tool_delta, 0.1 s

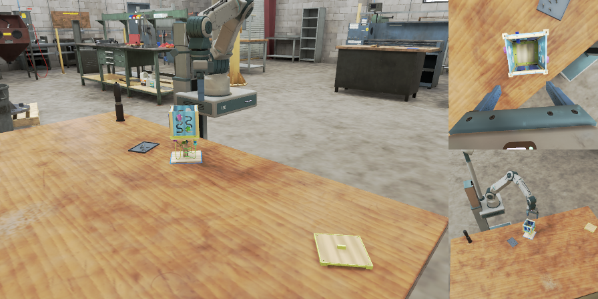R -84 225 1163, 0 100 0, -10 0 100, 96. Base. Camera 1231, 0 35 94, 100 0 0

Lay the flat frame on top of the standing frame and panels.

R501500500500500500500 B527500500
